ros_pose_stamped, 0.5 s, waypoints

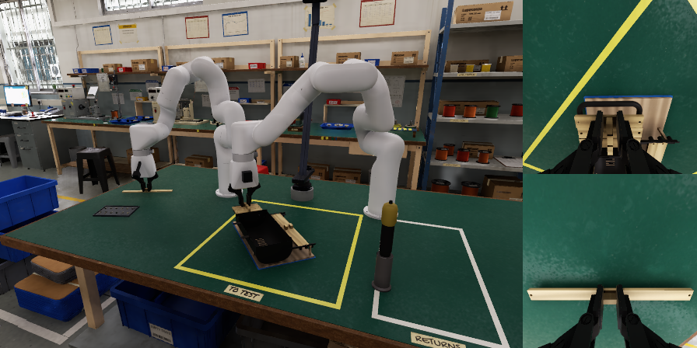R 198 -690 40, 0 0 -100, 39 -92 0, 17. L 300 -134 89, 0 1 -100, -65 76 0, 18. Camera 1280 342 530, -88 -37 -30, -38 92 -2
right_pose: {position: {x: 0.1978, y: -0.6897, z: 0.0399}, orientation: {x: -0.980, y: -0.198, z: 0.000, w: 0.002}}
right_gripper: {position: 0.0167}
left_pose: {position: {x: 0.3002, y: -0.1343, z: 0.0888}, orientation: {x: -0.345, y: 0.939, z: 0.004, w: 0.003}}
left_gripper: {position: 0.0180}

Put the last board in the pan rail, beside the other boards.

right_pose: {position: {x: 0.2106, y: -0.6333, z: 0.1124}, orientation: {x: -0.980, y: -0.197, z: 0.000, w: 0.003}}
right_gripper: {position: 0.0000}
left_pose: {position: {x: 0.3005, y: -0.1355, z: 0.0956}, orientation: {x: -0.350, y: 0.937, z: 0.004, w: 0.000}}
left_gripper: {position: 0.0199}
